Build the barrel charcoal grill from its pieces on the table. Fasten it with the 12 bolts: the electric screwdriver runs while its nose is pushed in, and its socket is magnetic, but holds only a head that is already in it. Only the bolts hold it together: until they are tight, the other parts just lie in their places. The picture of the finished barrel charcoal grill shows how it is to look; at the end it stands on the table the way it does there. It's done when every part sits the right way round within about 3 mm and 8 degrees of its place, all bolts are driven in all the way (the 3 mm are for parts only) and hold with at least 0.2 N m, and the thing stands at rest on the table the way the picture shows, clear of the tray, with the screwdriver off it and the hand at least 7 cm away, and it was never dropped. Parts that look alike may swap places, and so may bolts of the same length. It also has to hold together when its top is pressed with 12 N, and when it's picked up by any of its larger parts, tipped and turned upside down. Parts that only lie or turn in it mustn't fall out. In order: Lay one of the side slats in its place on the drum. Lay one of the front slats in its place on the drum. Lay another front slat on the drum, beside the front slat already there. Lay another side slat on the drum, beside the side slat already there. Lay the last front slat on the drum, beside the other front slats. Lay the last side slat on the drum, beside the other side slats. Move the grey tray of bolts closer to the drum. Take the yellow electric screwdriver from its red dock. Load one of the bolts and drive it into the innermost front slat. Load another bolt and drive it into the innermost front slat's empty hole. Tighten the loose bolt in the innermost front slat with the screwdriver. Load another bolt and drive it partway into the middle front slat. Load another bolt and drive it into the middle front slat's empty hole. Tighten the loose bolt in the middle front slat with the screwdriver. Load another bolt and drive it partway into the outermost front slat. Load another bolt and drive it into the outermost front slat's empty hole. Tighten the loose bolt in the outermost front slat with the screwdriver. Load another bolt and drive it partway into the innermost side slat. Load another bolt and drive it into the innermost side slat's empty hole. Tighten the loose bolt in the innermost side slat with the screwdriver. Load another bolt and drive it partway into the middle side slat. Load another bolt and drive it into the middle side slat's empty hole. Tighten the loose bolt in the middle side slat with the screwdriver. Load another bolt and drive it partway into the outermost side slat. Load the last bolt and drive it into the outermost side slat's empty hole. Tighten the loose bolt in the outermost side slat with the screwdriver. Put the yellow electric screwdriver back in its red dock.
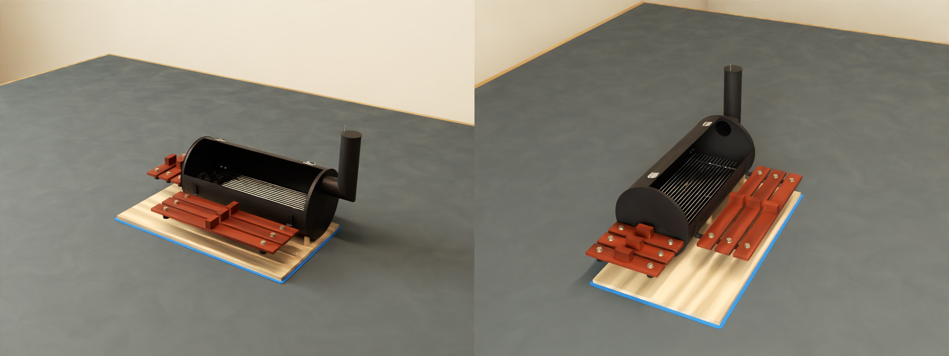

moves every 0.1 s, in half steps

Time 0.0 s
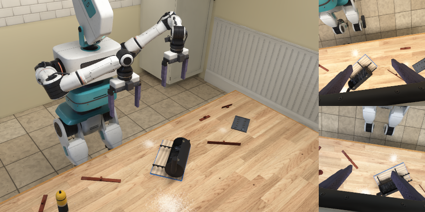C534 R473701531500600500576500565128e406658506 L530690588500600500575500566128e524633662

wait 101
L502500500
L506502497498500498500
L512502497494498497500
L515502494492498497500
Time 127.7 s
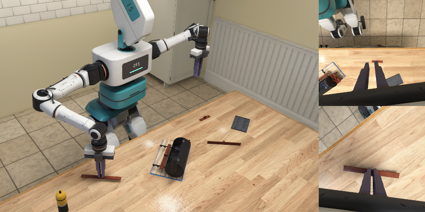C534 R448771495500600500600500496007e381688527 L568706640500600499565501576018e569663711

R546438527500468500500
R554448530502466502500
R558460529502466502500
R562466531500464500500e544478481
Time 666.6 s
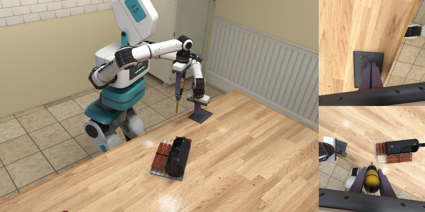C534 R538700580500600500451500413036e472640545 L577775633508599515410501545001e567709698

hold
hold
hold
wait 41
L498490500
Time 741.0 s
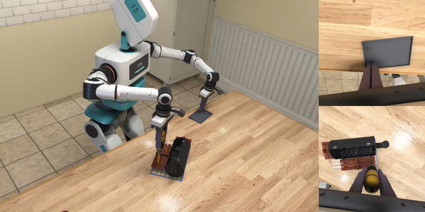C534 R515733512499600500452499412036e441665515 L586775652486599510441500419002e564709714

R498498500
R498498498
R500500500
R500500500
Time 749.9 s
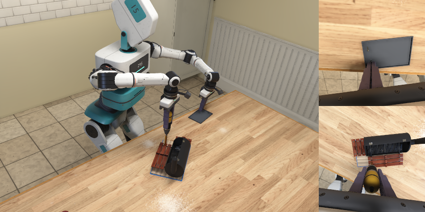C534 R524732549500600500452500412036e455657522 L586775652486599510441500419002e564709714

hold
hold
hold
R500504500
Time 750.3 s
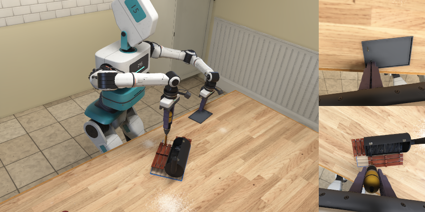C534 R524732549500600500452500412036e455657522 L586775652486599510441500419002e564709714

R500508500
R500510500
hold
hold
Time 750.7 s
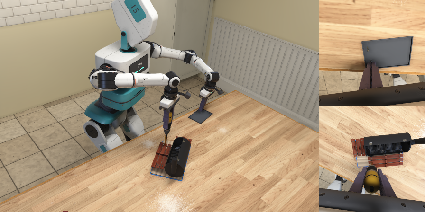C534 R524733549500600500452500412036e456657522 L586775652486599510441500419002e564709714

R500506498
hold
hold
hold
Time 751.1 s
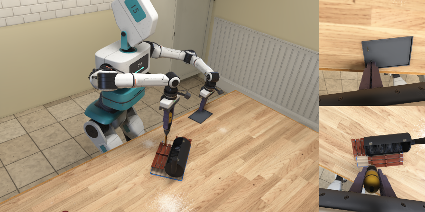C534 R524733549500600500452500412036e455657522 L586775652486599510441500419002e564709714

hold
hold
R500506500
R500508500
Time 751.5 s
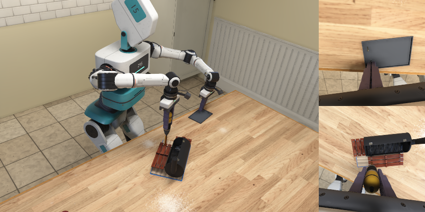C534 R524733549500600500452500412036e455657522 L586775652486599510441500419002e564709714

hold
hold
hold
hold
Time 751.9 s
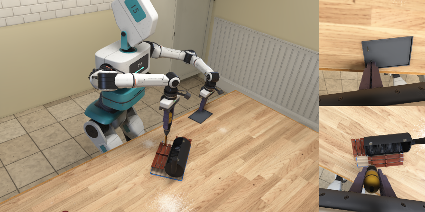C534 R524733549500600500452500412036e456657522 L586775652486599510441500419002e564709714

hold
hold
hold
R500506498
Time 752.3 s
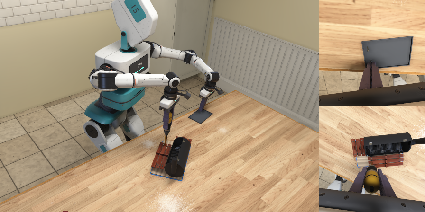C534 R524734549500600500452500412036e456657522 L586775652486599510441500419002e564709714

hold
R500508500
hold
hold
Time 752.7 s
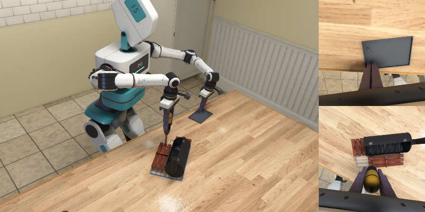C534 R524734549500600500452500412036e456657522 L586775652486599510441500419002e564709714

hold
R500506500
hold
hold
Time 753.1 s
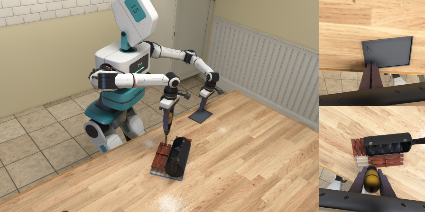C534 R524734549500600500452499412036e456657522 L586775652486599510441500419002e564709714

hold
R500504500
R500498500
R500494500
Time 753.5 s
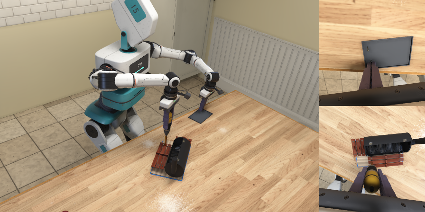C534 R524733549500600500452499412036e456657522 L586775652486599510441500419002e564709714

R500496500
hold
hold
hold
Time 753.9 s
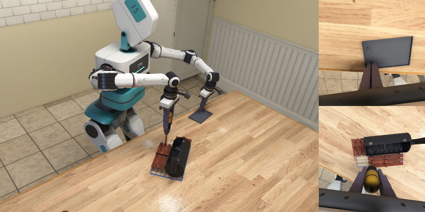C534 R524733549500600500452500412036e455657522 L586775652486599510441500419002e564709714

hold
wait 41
L500496500
L498480498500504500500
L495466495500510498500
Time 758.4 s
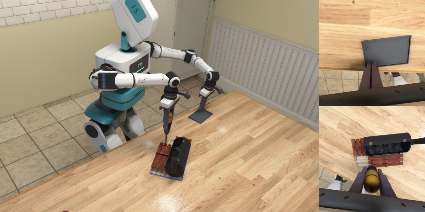C534 R524733549499600500452500412036e455657522 L586773652487599511439500421002e564709714

L491470489500522498500
L486480484500532500500
L485486480500534500500
L485486478498534500500
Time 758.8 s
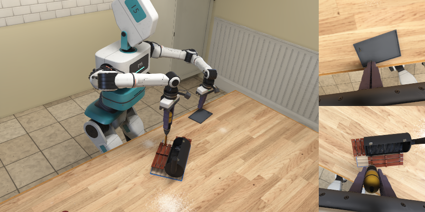C534 R524733549499600500452500412036e455657522 L583769649490599513425501434002e565707711

L483488478498536500500
L483490478498536500500
L485490476496536498500
L485488474496534498500
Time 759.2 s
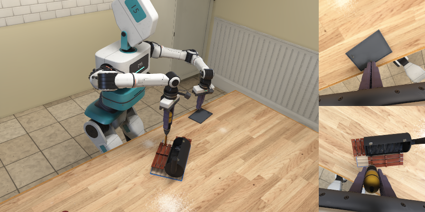C534 R524733549500600500452500412036e455657522 L579766643495599513408500460002e566706708

L485486474494534499500
L483486472494534497500
L480488470492534497500
R500492502 L478490468490534499500
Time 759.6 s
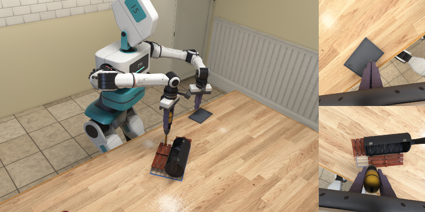C534 R524733549500600500452500412036e455657522 L575763636500600508401501486002e567705705

R500478504 L478486468488534501500e502492498
R506460517 L478484466486532500500
R517450544 L478484464482532500500
R526448567 L475486463480530502500
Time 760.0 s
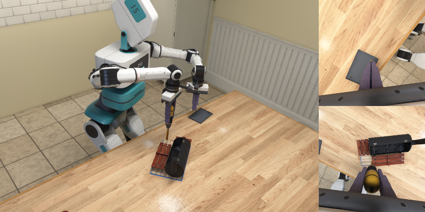C534 R527725555499600500452500413036e458654525 L570759628500600497401501511002e567704705

R532448579 L475486463478528505500
R534450583e548462551 L473484463476526505500
R536450584 L471482461475524507500
R534450583 L469482461473522509500
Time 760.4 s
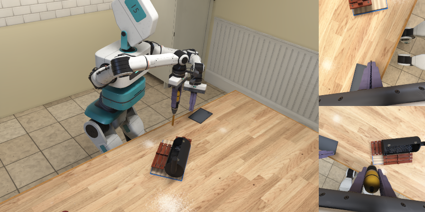C534 R534715571499600500452499412036e469646536 L564756621495598482404500528002e566705707

R534450581 L469484457471520512500
R532452579 L468484455471516512500
R529462571 L471484459469512514500
R523480556 L473484463467510514500
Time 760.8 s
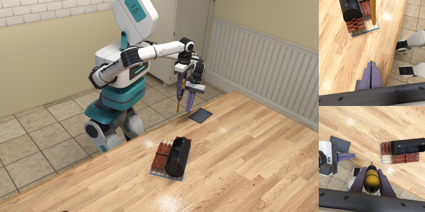C534 R541705590499600500452499412036e478642548 L557752611481589459409500541002e565709711

R512504533 L473486463467510514500
R502518514 L471486461468508516500
R500512502 L473488459468504516500
L475492463470504516500
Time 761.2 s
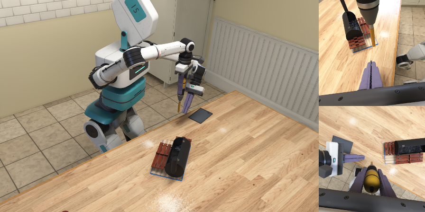C534 R542708593500600500452500412036e481642551 L552749603470576443411500546002e562716715

L474492467470502518500
L478492470470500516500
R498498500 L483492478475500511500
L490494485485500508500
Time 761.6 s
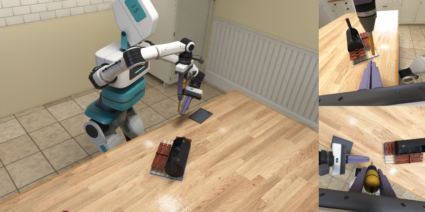C534 R542708593500600500452500412036e481642551 L547748597462558428412500547002e558723718

hold
hold
hold
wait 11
R502498502
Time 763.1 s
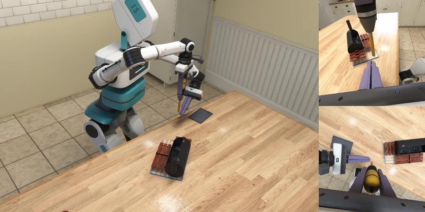C534 R542708593500600500452500413036e481642551 L547748596461556427412500547002e558724718

R511498505
R519498508
R521502510
R515506508
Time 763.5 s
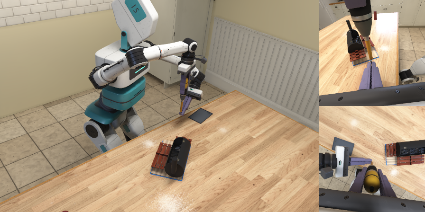C534 R546708595499600500452499413036e484643553 L547748596461556427412500547002e558724718

R508506503 L500498500
R504504500
R500502500
R498502502
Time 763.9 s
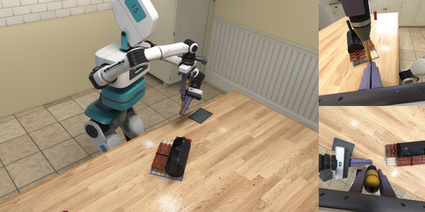C534 R547710595500600500452500413036e485644554 L547747596461557427412500547002e558724718

hold
R500500500
hold
hold
hold
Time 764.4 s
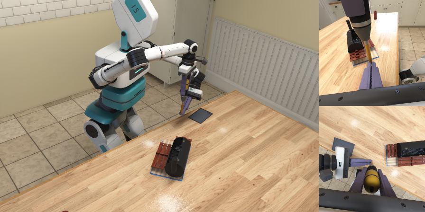C534 R547710595499600500452500413036e485644554 L547748596461557427412500547002e558724718

hold
R500500500
R500502500
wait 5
R498500500
R496502498
R496502497
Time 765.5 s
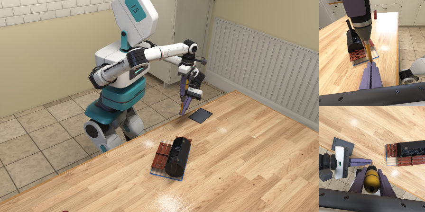C534 R546710595499600500452499412036e485644553 L547748596461557427412500547002e558724717

R497502494 L500496500496500502500
R498500496 L500498500491502505500
L500498498479500511500
L498498496474500515500
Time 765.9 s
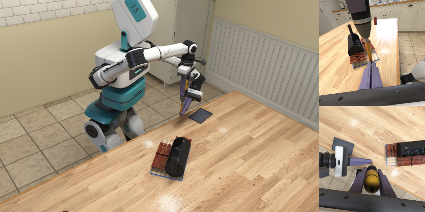C534 R546710594500600501452500413036e484644552 L546748596458547422412499547002e555727719

R500502502 L498498496472500515500
L500496498479500511500
L500496500489498505500
R500500500
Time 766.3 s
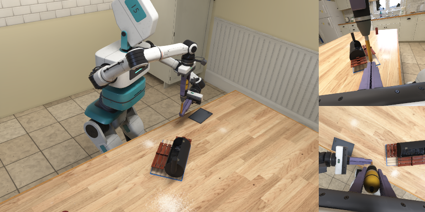C534 R546710594500600500452500412036e484644553 L546748596456534417412500547002e551733721

hold
hold
L500498500500502500509
hold
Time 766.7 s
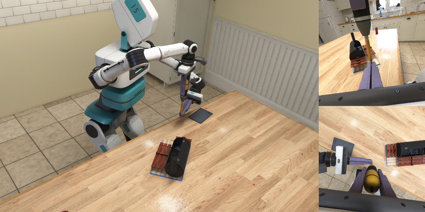C534 R546710594500600500452500413036e484644553 L546748596456535417412500547002e551733721

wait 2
L500498500498500500509
hold
L500498502
hold
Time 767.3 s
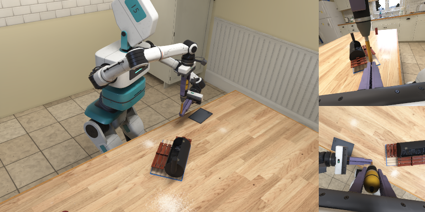C534 R546710594500600500452500412036e484644553 L546748595455534417412500547003e551733721

hold
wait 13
R500502498
L498498498493500505500
R502502498 L498498498479500513500
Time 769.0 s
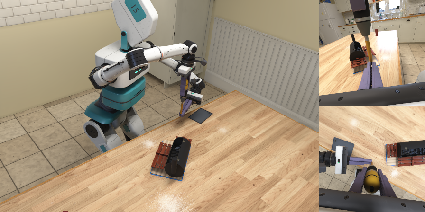C534 R546711594500600500452500413036e484644553 L546748596455532417412500547003e550734721

R502502500 L498498498472500515500
R500504500 L496496498472500515500
R498504500 L496496498475500513500
R500504500 L498496498479500511500
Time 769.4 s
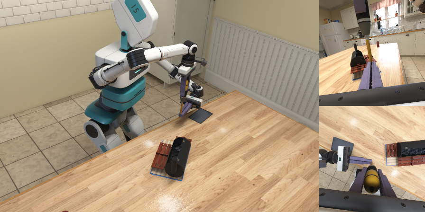C534 R546711594499600500452500412036e484644553 L546748595453508412412499547003e543743720

R500506500 L500496498483500508500
R502506500 L500496500487500508500
hold
R500504500
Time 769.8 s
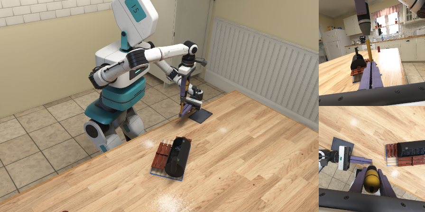C534 R546711594499600500452500412036e485645553 L546748595453500412412499547003e539747719

hold
hold
R500500500 L498496500498500500500
R500494500
R500494500
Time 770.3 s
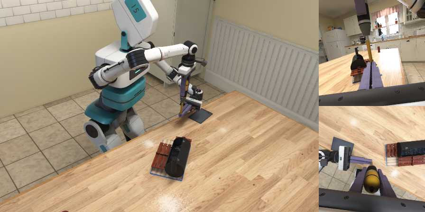C534 R546711594499600500452500412036e485644553 L546748595453500412412499547003e539747719

hold
L500500500
hold
hold
L500500500500500500514
L500500500500500500513
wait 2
